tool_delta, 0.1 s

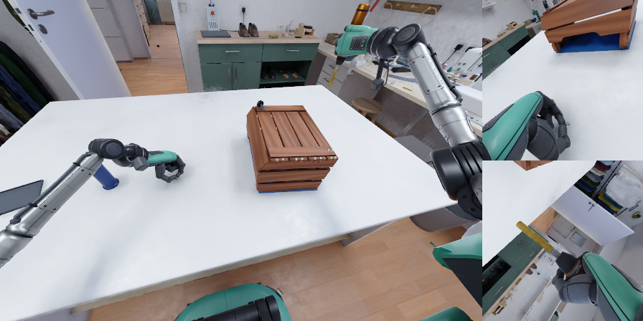R 370 130 688, 27 12 96, -96 14 25, 0, tips 34 64 102, 20 39 66, 6 38 66, -9 34 62, -22 32 59. L -205 467 335, 18 97 -13, -56 0 -83, 0, tips 18 -40 106, 19 -52 108, 6 -45 64, -10 -42 57, -22 -41 52. Base. Head -14 37. Camera 1243, 3 74 67, 100 -4 0

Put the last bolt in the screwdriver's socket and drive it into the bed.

R499500499500501500500t500500500i501508490m499510493r498510492l500509488 L497498499505500478500t501497498i501504498m500500500r500501501l500500500 B500500500
